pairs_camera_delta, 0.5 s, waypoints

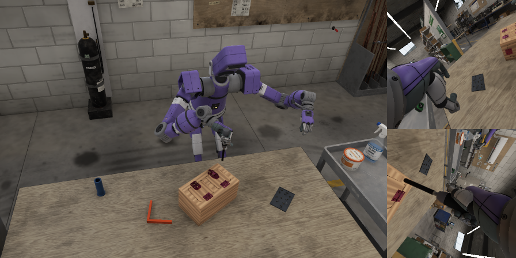R 164 95 1471, 5 88 -46, 98 4 19, 0, tips 64 96 79, 21 32 76, 6 27 61, -10 25 61. L 625 29 1690, -8 93 35, 14 -34 93, 30, tips 16 -16 107, 16 -78 108, 6 -44 74, -10 -40 66. Base. Camera 1386, 3 -76 -64

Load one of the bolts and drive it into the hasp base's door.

R: position x=+9 y=-3 z=+0 rotation rx=+0.5 ry=-0.7 rz=-0.7 thumb thumb_x=+1 thumb_y=-1 thumb_z=+2 index index_x=+1 index_y=+0 index_z=-5 middle middle_x=-1 middle_y=+4 middle_z=-1 ring ring_x=-1 ring_y=+3 ring_z=-7 | L: position x=+0 y=+0 z=+0 rotation rx=-0.1 ry=+0.0 rz=+0.0 thumb thumb_x=-1 thumb_y=+1 thumb_z=+0 index index_x=+0 index_y=+0 index_z=-1 middle middle_x=+0 middle_y=+0 middle_z=-1 ring ring_x=+0 ring_y=+0 ring_z=+0 | base forward=+0 left=+0 turn_left=+0.0
